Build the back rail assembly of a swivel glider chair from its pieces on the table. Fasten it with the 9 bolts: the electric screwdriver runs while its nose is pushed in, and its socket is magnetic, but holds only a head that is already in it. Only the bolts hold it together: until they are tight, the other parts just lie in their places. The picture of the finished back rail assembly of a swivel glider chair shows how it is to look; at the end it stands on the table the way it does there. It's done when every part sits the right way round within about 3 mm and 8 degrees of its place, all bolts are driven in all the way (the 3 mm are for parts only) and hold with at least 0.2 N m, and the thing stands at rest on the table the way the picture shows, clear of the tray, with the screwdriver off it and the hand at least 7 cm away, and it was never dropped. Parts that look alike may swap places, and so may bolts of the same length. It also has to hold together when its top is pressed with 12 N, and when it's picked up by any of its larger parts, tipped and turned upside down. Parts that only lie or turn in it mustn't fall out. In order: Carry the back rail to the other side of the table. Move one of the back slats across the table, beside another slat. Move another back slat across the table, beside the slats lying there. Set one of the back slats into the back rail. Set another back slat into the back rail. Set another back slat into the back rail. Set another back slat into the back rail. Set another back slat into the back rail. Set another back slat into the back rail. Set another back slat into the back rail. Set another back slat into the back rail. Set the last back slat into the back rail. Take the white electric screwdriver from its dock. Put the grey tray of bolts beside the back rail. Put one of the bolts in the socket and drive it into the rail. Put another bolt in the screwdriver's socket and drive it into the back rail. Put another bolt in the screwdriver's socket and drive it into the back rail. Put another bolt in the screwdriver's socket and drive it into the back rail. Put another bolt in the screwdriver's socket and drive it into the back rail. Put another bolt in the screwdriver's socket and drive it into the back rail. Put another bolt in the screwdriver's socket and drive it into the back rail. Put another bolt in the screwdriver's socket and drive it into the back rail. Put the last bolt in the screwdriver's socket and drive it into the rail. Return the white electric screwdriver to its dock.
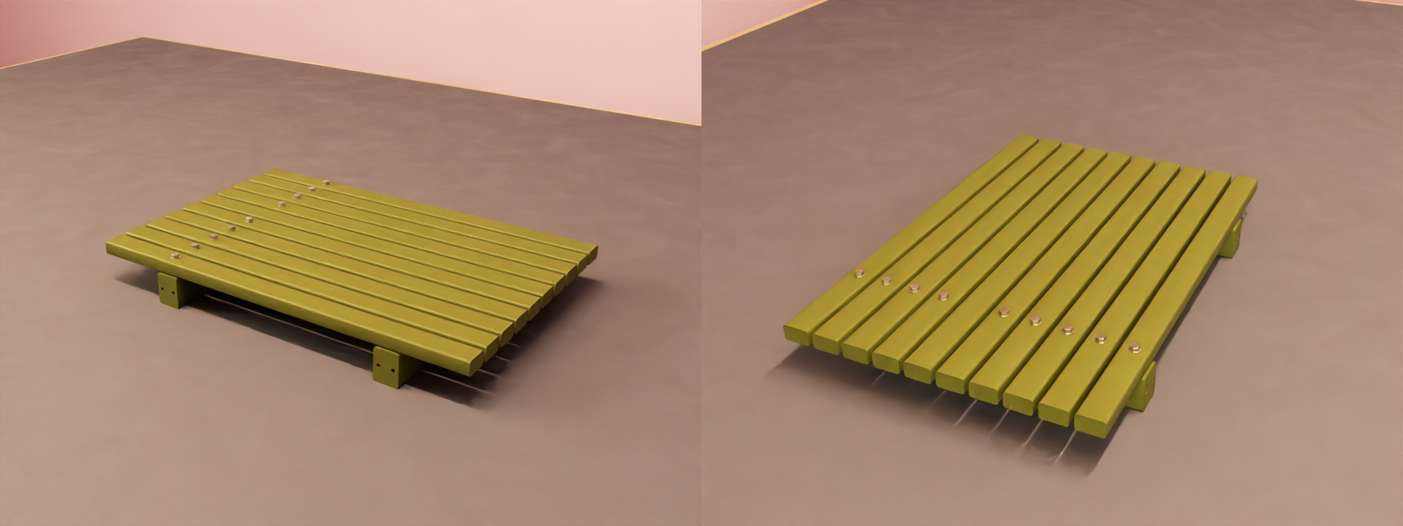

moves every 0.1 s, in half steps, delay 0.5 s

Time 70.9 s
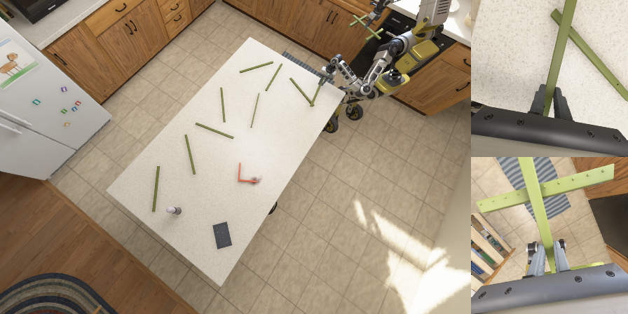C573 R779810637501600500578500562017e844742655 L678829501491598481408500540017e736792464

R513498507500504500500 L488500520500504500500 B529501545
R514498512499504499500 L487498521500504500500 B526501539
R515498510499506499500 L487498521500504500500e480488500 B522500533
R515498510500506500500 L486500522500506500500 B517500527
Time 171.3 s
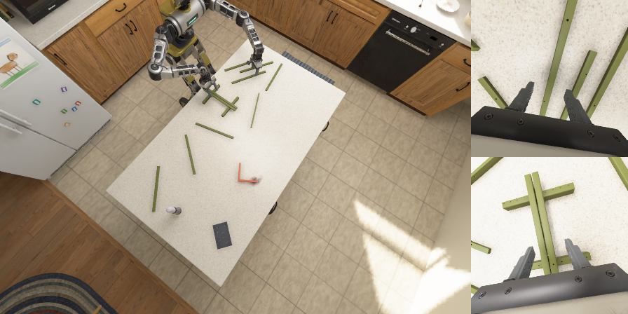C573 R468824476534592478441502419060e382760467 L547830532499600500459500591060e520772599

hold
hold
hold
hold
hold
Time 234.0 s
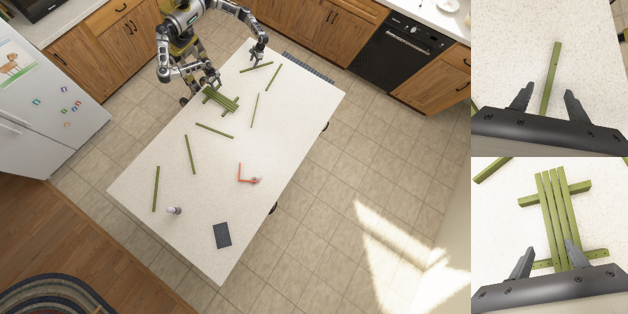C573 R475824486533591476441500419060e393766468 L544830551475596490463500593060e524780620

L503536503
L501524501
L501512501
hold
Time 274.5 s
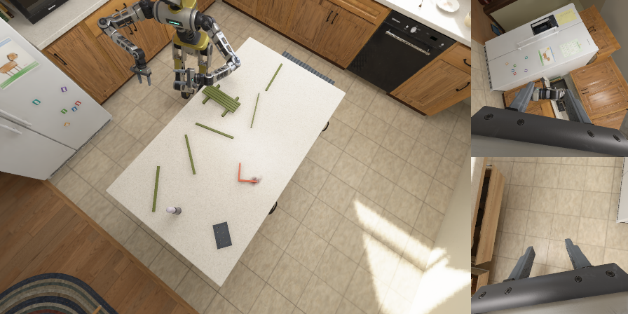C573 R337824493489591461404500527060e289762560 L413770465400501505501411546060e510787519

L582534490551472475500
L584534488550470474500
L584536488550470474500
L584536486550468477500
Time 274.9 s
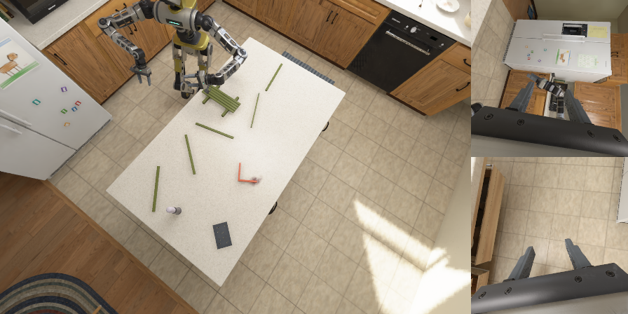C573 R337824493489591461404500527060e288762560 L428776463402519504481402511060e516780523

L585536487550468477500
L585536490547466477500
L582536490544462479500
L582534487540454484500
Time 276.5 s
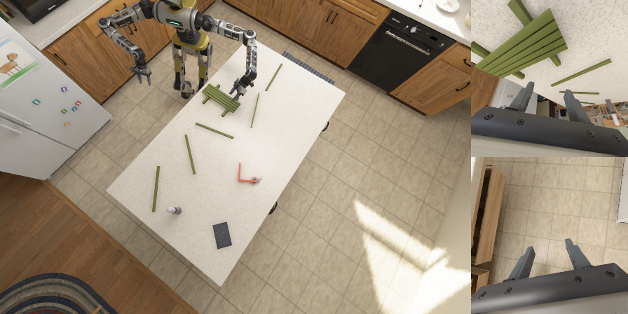C573 R337824493489591461404500527060e289762560 L502806453446580475527488404060e530760540

L581532488510438496500
L569534491510444496500
L557534492507452499500
L543536495504470499500
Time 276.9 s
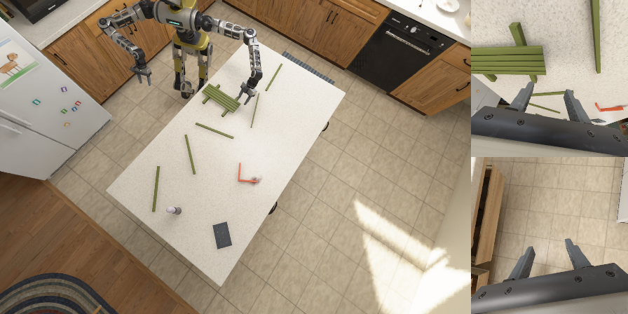C573 R337824493489591461404500527060e289762560 L524814450465586463571498429060e530758542

L525534498501486499500
L510530499
L501524499
hold
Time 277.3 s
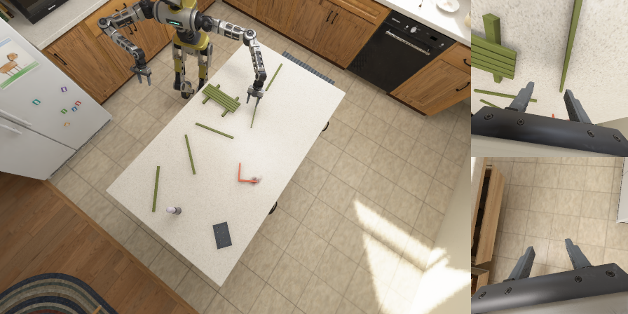C573 R337824493489591461404500527060e289762560 L539821448483589458593500462060e530760540

hold
hold
hold
hold
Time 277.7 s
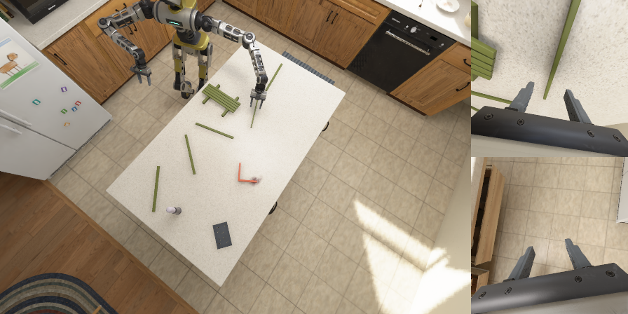C573 R337824493489591461404500527060e289762560 L546828448490590458597500477060e529764538

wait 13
L496508501
L484524504
L477538505501500499500
L480544505
L489540503
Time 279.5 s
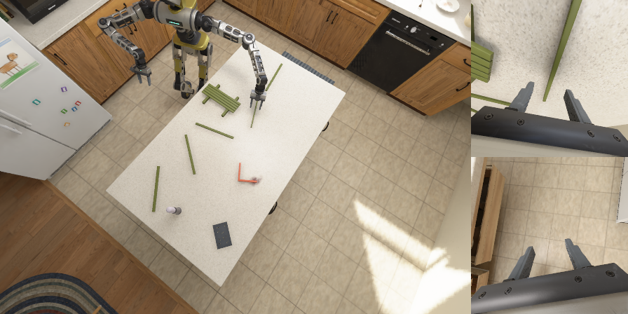C573 R337824493489591461404500527060e289762560 L546830448490590458597500477060e529764538

L496530501
L497520500
L490510501
L482504504
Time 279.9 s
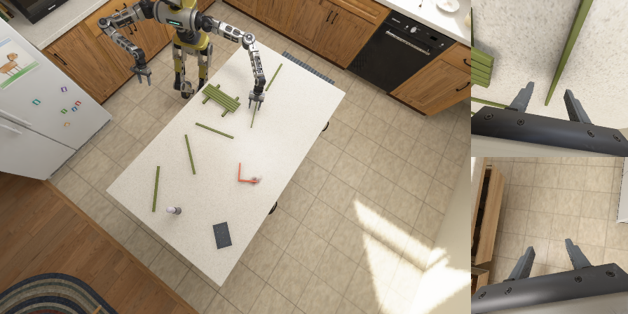C573 R337824493489591461404500527060e289762560 L543834448490590458597500477060e529765538

L480500505
L483500505501500501500
L491500503
hold
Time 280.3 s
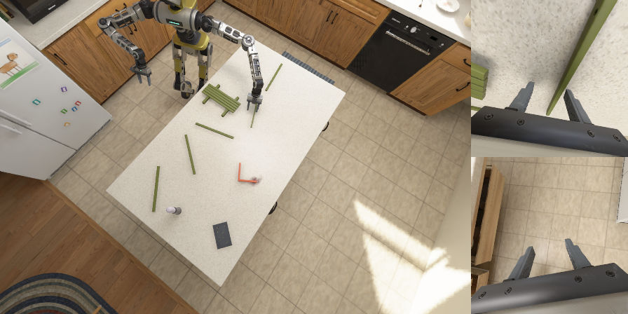C573 R337824493489591461404500527060e289762560 L541841449490590459597500477060e528767537

hold
hold
hold
hold
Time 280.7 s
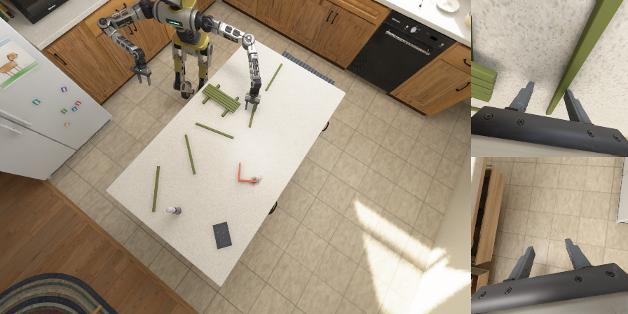C573 R337824493489591461404500527060e289762560 L537841450490591459597500477060e529765538

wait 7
L506502497506500497500
L517504492517500495500e482524467
L521506490524500496500
L521506490526500495500
L518508496520498495500
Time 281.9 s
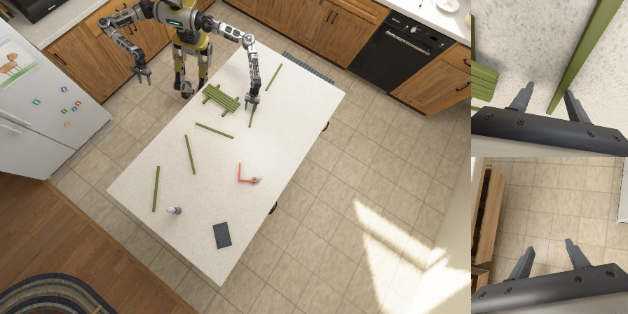C573 R337824493489591461404500527060e289762560 L537841450490591459597500477060e529766538

L511508497513500496500
L508508500
L503504500501500499500
hold
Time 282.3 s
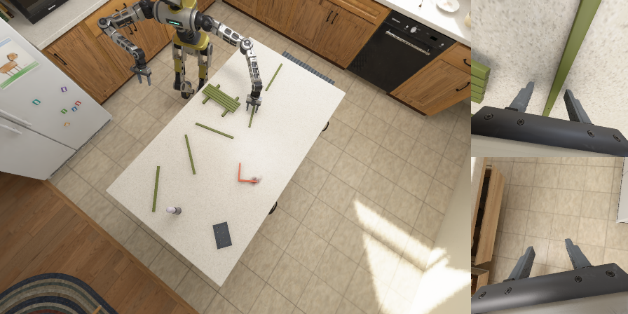C573 R337824493489591461404500527060e289762560 L541842448492595471597501477060e525770532

hold
L500500500500500500460
L500500500500500500460
L500500500500500500460
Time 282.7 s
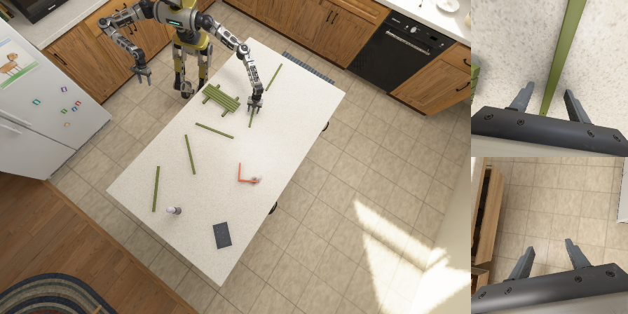C573 R337824493489591461404500527060e289762560 L543844448495598479597500477060e520774525

L500500500500500500481
hold
hold
hold
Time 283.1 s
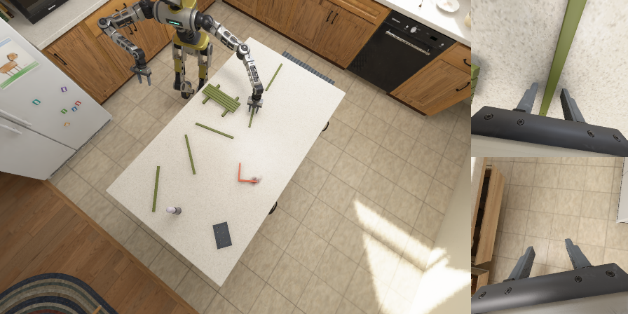C573 R337824493489591461404500527060e289762560 L543844448495598479597500477030e520774525

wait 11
L500484500
L501454501
L496434507500506500500
L481436515499520496500
L466454525496536493500
L451474539496550490500
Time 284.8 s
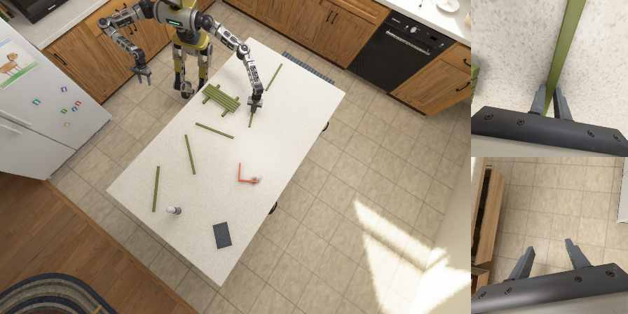C573 R337824493489591461404500527060e289762560 L543843448495598479597500477017e520773525

L444488546496558490500
L441496549494562491500
L441496549492562491500
L443492550490562493500
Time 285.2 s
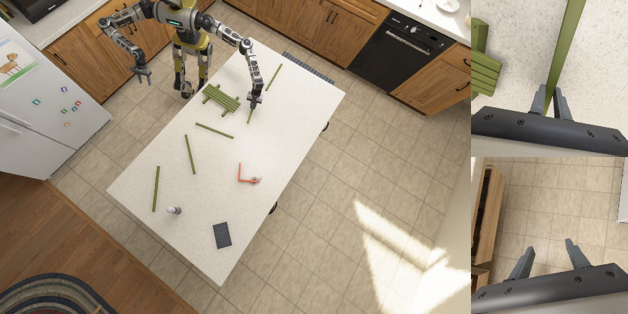C573 R337824493489591461404500527060e289762560 L539830451495598479593496463017e526766533

L441490549492562494500
L439492546490562496500
L437492544487562496500
L439490543487560498500e502476534
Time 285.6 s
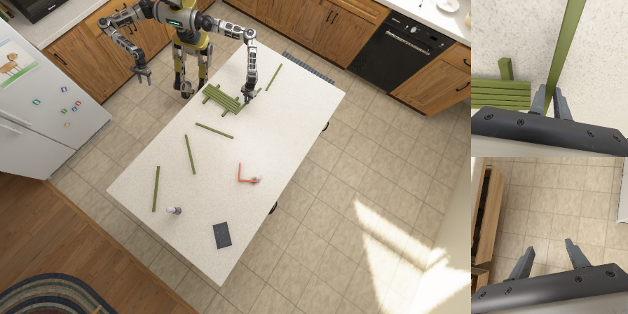C573 R337824493489591461404500527060e289762560 L528828460493597477571488430017e530759542

L440488542489560500500
L439490543487562501500
L439492546487562501500
L437492547487562504500
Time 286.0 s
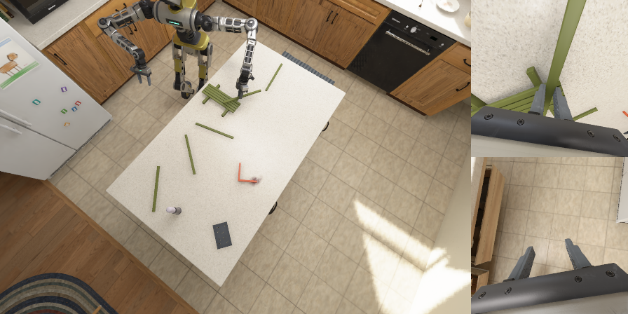C573 R337824493489591461404500527060e289762560 L513826472486595473525477406017e533746552

L440494544489558505500
L447500537490554504500
L460514528493542504500
L477528517497522503500
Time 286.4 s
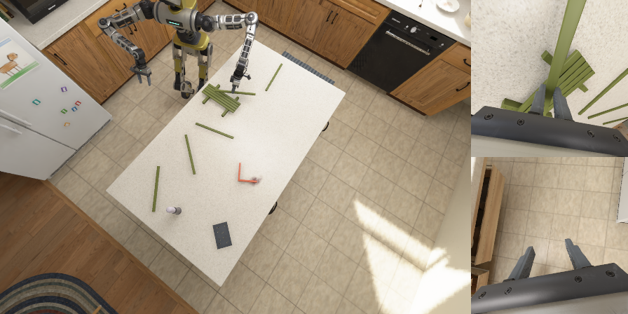C573 R337824493489591461404500527060e288763560 L501824480475593473486469406017e533743557

L489536508
L497534503
L500522500
hold
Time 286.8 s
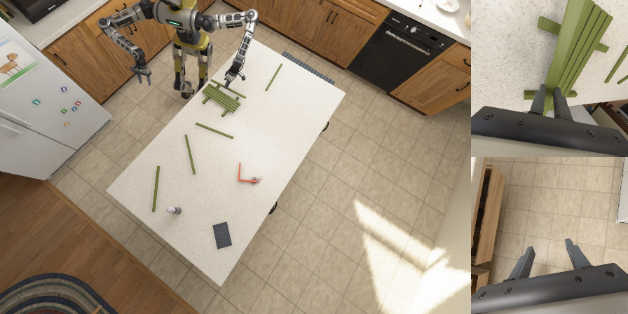C573 R337824493489591461404500527060e288763560 L489824489462590479450460423017e533742561

L500502500
hold
hold
hold
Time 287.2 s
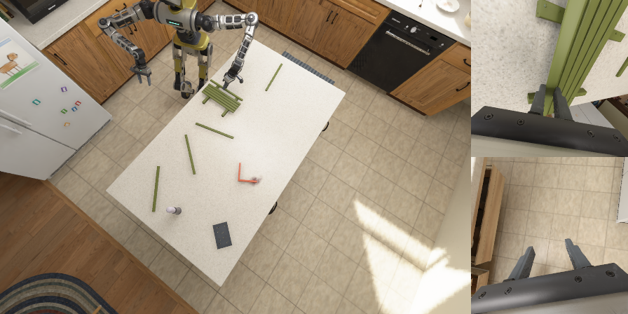C573 R337824493489591461404500527060e288763560 L487831490460589480446459426017e533744559

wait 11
L499504501
L499508501
L499512501
L499514501
L499512501
L497512500
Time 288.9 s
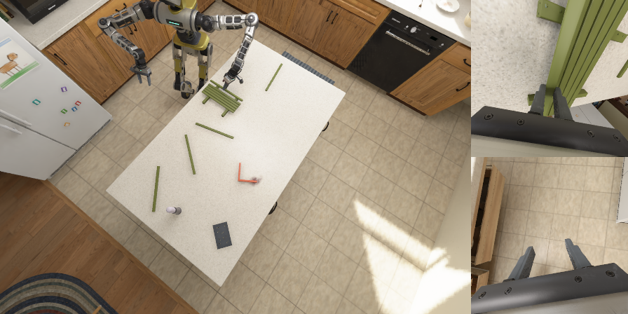C573 R337824493489591461404500527060e288763560 L487832490460589480446459426017e533745558

L500512500
L500510500
L500506500
L500504500
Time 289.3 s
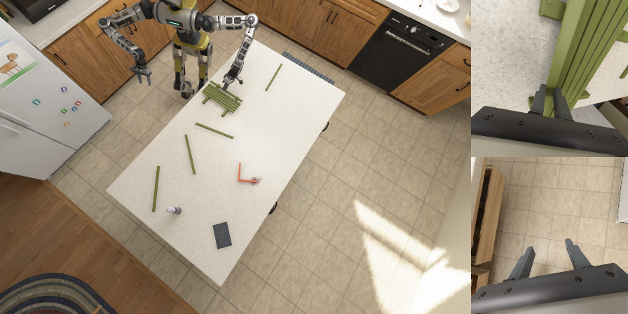C573 R337824493489591461404500527060e288763560 L486834491460589480446460426017e533746557

hold
hold
hold
hold
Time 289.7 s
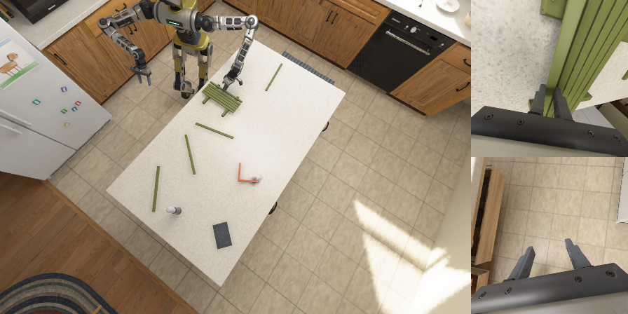C573 R337824493489591461404500527060e288763560 L486837491460589480446459426017e533747556

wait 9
L500500500499500499515
L500500500499500499510
L500500500500500500500
hold
L503496500500500500533
L507480504500500497500
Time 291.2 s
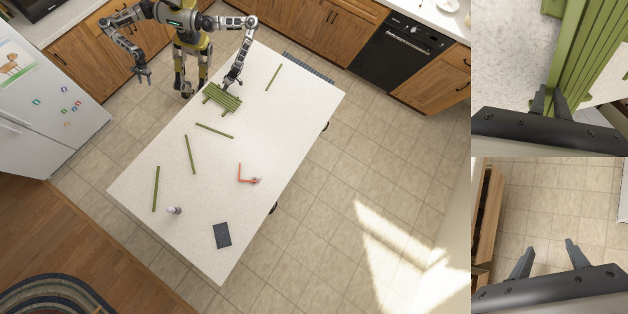C573 R337824493489591461404500527060e288763560 L486837491460589480446459426022e533747556

L511464509500498492500
L501468510499496473500
L490480510498494455500
L484484507497492448500
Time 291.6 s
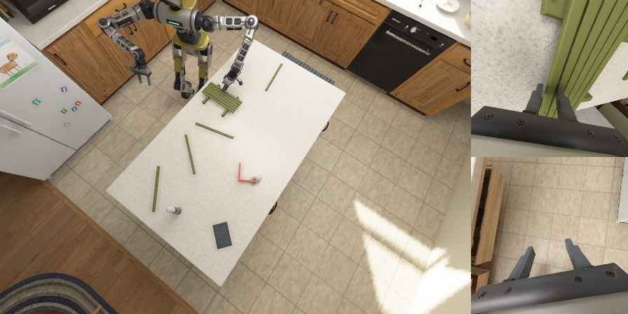C573 R337824493489591461404500527060e288763560 L486837491460589480446459426027e533746556

L487482504497490448500
L489482503495490452500
L489482503496492459500
L489484503499494465500
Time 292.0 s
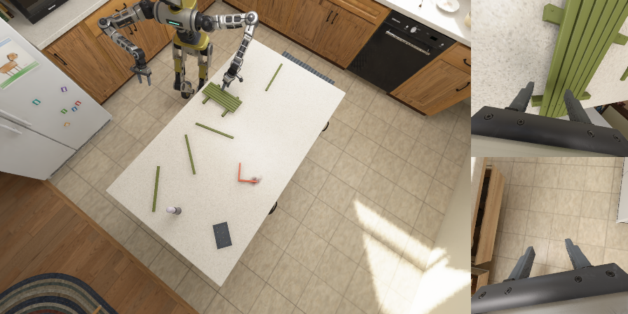C573 R337824493489591461404500527060e288763560 L487831492469593479443465425060e533742558

L491486503499494470500
L494490503498496477500
L497492503499498484500
L499496501500498492500
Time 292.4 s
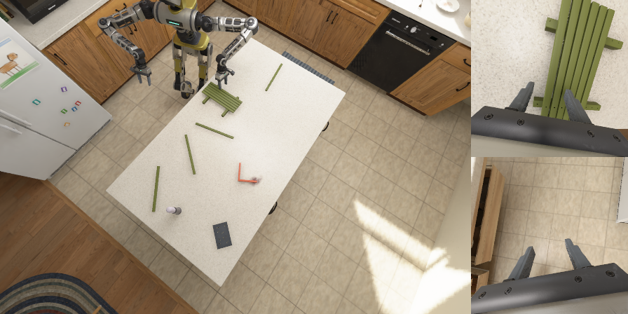C573 R337824493489591461404500527060e288763560 L484827494507597477439486422060e532749550

hold
hold
hold
hold
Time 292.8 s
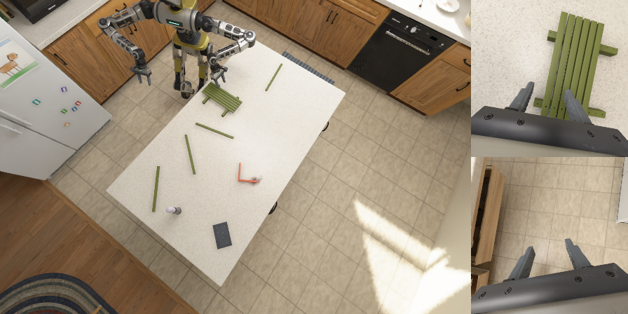C573 R337824493489591461404500527060e288763560 L482824494531592476440499420060e529764538

hold
hold
hold
hold
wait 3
